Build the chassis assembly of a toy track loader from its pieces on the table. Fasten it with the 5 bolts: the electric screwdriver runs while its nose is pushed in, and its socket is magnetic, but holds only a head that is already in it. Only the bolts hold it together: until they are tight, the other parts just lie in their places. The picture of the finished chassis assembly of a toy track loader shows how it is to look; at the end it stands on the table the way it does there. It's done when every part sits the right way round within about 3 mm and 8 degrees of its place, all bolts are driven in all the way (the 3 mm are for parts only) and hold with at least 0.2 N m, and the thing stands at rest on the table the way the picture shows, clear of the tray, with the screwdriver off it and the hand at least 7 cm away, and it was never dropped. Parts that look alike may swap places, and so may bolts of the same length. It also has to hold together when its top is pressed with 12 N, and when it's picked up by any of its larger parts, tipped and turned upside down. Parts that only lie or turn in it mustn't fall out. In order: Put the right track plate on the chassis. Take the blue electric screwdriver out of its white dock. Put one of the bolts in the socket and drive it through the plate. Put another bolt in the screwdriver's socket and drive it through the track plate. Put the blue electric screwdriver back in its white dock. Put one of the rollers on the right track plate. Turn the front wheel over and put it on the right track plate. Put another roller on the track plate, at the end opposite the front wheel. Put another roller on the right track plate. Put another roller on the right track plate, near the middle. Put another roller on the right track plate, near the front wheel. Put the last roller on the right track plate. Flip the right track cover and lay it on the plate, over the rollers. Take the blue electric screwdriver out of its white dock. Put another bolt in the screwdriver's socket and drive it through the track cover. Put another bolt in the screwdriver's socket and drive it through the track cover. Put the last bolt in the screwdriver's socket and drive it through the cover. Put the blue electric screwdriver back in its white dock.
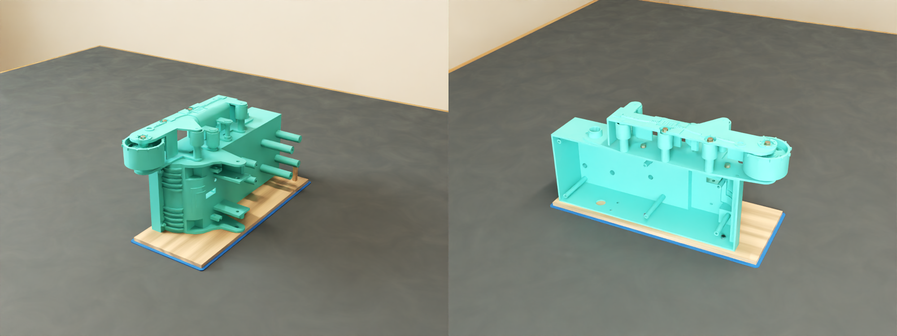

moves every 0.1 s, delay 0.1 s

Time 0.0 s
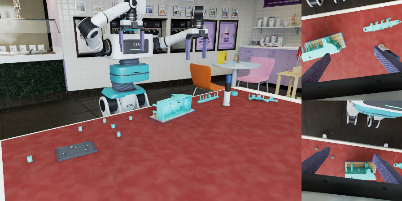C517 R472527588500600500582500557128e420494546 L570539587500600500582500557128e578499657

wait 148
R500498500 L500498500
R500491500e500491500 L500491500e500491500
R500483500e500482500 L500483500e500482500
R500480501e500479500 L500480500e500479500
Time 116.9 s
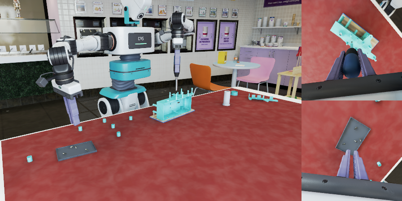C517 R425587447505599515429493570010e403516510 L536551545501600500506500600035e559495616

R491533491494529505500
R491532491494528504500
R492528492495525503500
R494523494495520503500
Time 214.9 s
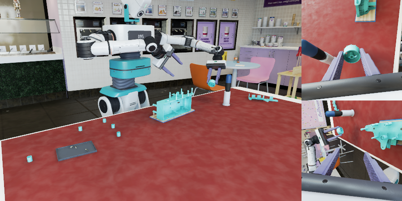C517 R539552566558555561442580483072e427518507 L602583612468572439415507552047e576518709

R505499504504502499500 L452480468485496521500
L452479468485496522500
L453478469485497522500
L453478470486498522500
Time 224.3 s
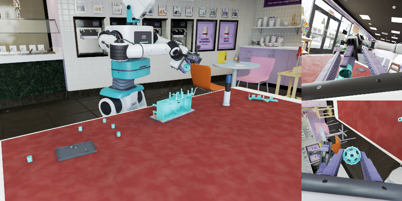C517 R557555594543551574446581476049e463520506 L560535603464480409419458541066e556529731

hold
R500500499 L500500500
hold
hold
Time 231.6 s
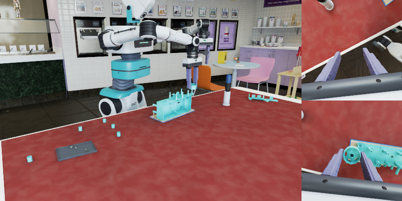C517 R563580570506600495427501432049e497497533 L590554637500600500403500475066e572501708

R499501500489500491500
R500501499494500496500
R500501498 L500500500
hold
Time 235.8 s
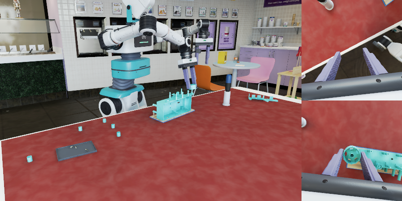C517 R562580570519596481427501432049e497492534 L590554637500600500403500475066e572500709

R500500499504500504500
R500501499505501505500
R500503499
R500505499
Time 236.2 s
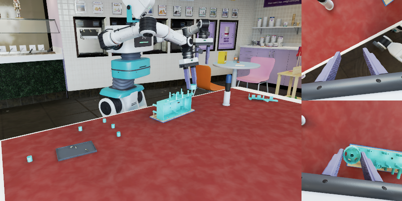C517 R562580570514598486427501432049e497494533 L590554637500600500403500475066e572500709

R500506499
R499507498
R499507498
R499507498
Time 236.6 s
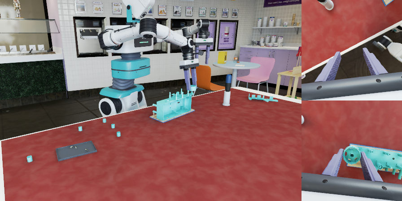C517 R563583570514598486427501432049e498495533 L590554637500600500403500475066e572500709

R499507499
R500507499
R500506499
R499504499
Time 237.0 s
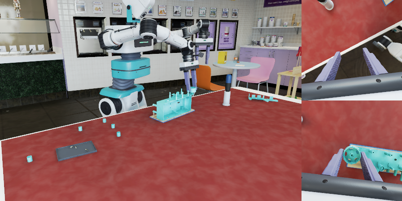C517 R563585570513598486427500432049e498496534 L590554637500600500403500475066e572500709

hold
hold
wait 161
R499502500500500501514
R499502500500500501507
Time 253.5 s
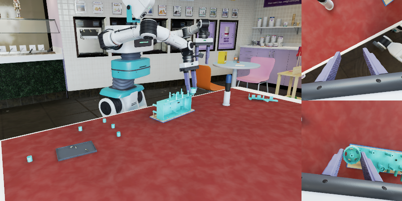C517 R563586569513598486427501432049e498497533 L590554637500600500403500475066e572500709

hold
hold
R501500500
R500497501
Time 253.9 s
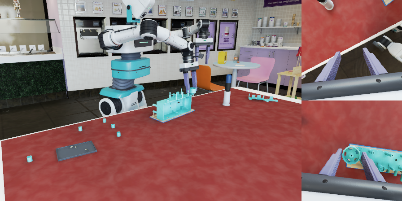C517 R562587569513598486427500432056e498497534 L590554637500600500403500475066e572500709

R500494501
R500489501
R499483501
R497476500501498500500
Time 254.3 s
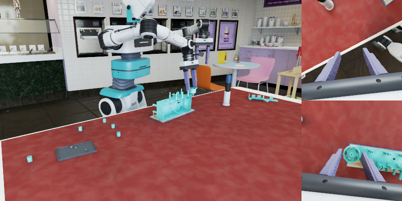C517 R562583570513598486427500432056e498496534 L590554637500600500403500475066e572500709

R493472498501497500500
R488472495502493501500
R482476491503488502483
R475482485504483502500
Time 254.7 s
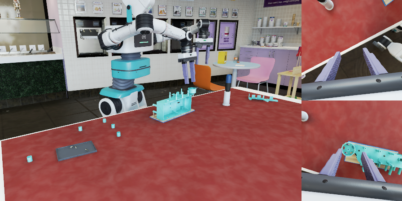C517 R558571568513599490433501426056e493490530 L590554637500600500403500475066e572500709

R469489480505479503500e464497469
R462495476507476503500
R457499473508473502500
R455500472508472501500
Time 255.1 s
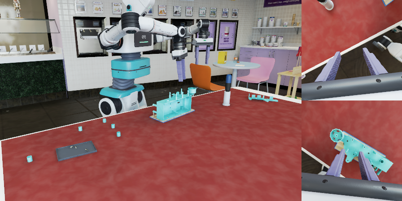C517 R543567559512599502461507408039e477489516 L590554637500600499403500475066e572500709

R455500473507472500500
R456501473507472499500
R457502471508472498500
R456502470508472497500
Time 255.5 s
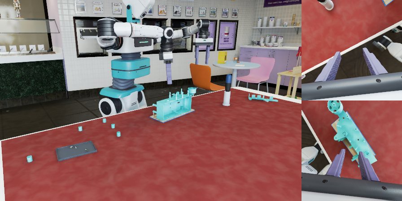C517 R524567546509598518503518402039e452497504 L590554637500600499403500475066e572500709

R456500471508472496500
R457499472508472495500
R457500473509473494500
R458500472509473493500
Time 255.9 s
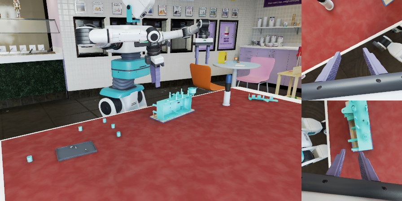C517 R505567533506594534545528415039e428504502 L590554637500600499403500475066e572500709

R458500472509473492500
R459499473509474490500
R458498473509474489500
R456498473509475489500
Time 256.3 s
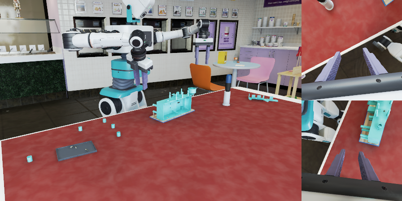C517 R486566520503587548578529444039e412509505 L590554637500600499403500475066e572500709

R455498473510475488500
R455499473510476487500
R457501473509477487500
R462506477508480488500
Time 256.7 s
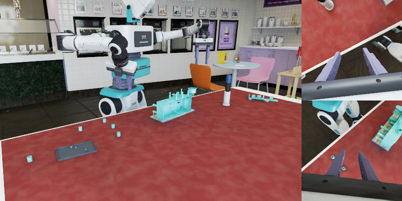C517 R466565508499579562596517480039e404510508 L590554637500600500403500475066e572500709

R467512481508483489500
R475522484506487492500
R484531488503491494500
R492541494501495497500
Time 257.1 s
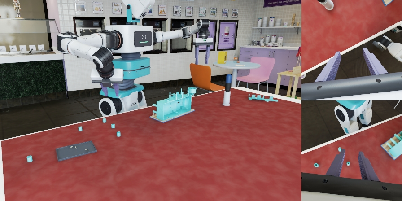C517 R453572500496571570600502503039e405512508 L590554637500600500403500475066e572500709

R497548498500497499500e514504494
R500550501
R500548501499500500500
R499540501
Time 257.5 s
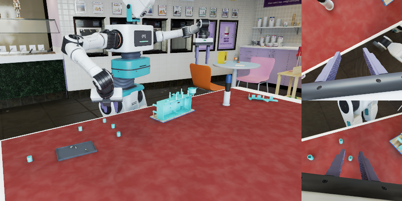C517 R452593500495570571600500508039e411514505 L590554637500600500403500475066e572500709

R499530500
R500521500
R501515500
R500508499
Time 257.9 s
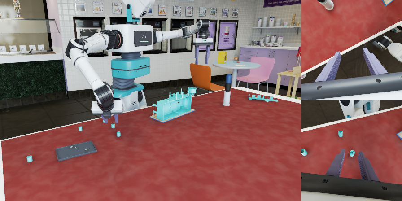C517 R452605500495571571600500507039e416519504 L590554637500600500403500475066e572500709

hold
hold
hold
hold
hold
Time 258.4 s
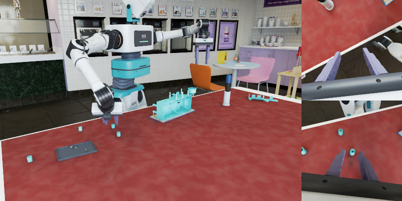C517 R451607500495571570600500507039e417519504 L590554637500600500403500475066e572500709

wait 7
R500500501500500500492
R501503503
R501506505
R501509509
R501510511
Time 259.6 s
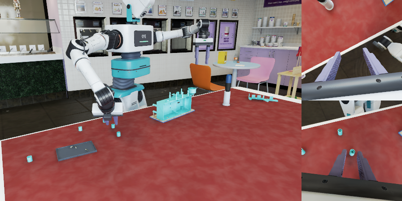C517 R452608501495571570600500507031e417520504 L590554637500600500403500475066e572500709

R500510511
R500509509
R500507507
R500504504
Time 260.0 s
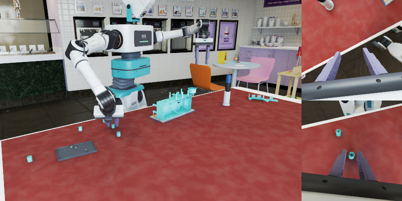C517 R452612506495571570600500507031e416520504 L590554637500600500403500475066e572500709

hold
hold
R500500500500500500468
hold
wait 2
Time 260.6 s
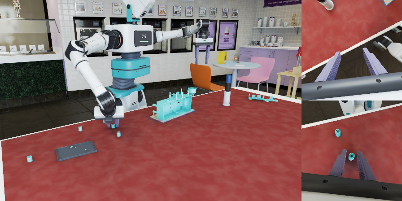C517 R452613507495571570600500507031e415520505 L590554637500600500403500475066e572500709

hold
hold
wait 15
R500497500
R500494500
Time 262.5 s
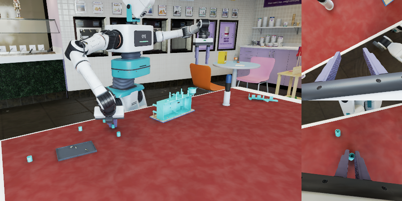C517 R452613507495571570600500507016e415520505 L590554637500600500403500475066e572500709

R502489501
R506485502
R512481506499499500500
R519478511498499500500
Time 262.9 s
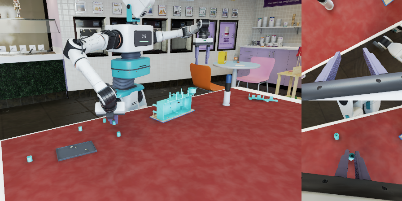C517 R454608507495571570600500507016e413519505 L590554637500600500403500475066e572500709

R529478516498498500500
R536481519498498499500
R542482521497498499500
R546481522497498499500
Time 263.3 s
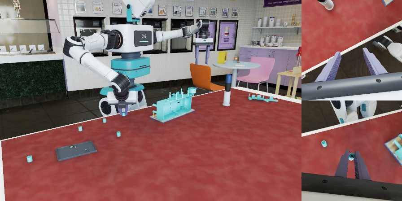C517 R467599515493574566599500510016e413516505 L590554637500600500403500475066e572500709

R546481524497498499500
R544482525497498499500e524496494
R544482525496498499500
R544481524496498499500
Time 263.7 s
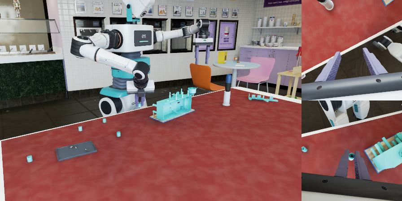C517 R487590526492578562599500514016e422515502 L590554637500600500403500475066e572499709

R542481524497498499500
R541481525497498500500
R542481525497497500500e540493499
R543482524497497499500 Le500501500
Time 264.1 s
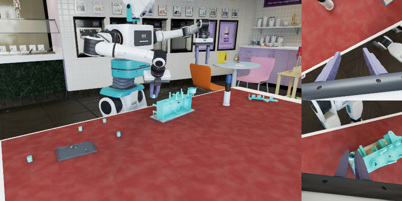C517 R506582537489582557598500518016e437514501 L590554637500600500403500475066e572499709

R540485521497498499500e538493504
R534488519497499499500
R525494514498499499500
R519496509498499499500
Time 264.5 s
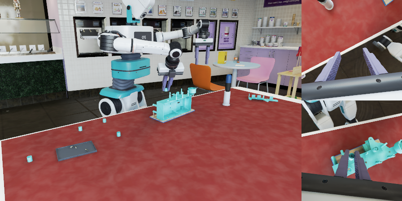C517 R522576546488584553598501521016e454511503 L590554637500600500403500475066e572501709

R511501505
R505502502
hold
R500501500
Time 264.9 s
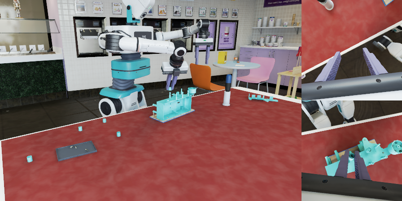C517 R526576548488585551598500521016e460511505 L590554637500600500403500475066e572501709

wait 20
R500501500
R500503501
R500505501
R500505501
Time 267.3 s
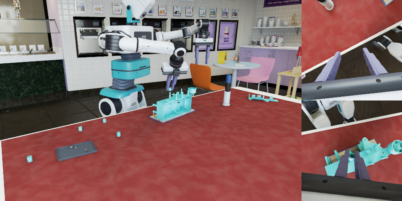C517 R526577549489585551598500521016e460511504 L590554637500600500403500475066e572501709

R500504500
R500502499
R500501498
R500501498
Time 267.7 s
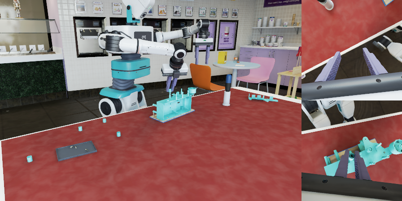C517 R526578549488585551598500521016e460512505 L590554637500600500403500475066e572501709

R500501498
R501501497503500500500
R501501497508500501500
R501501497511500502500
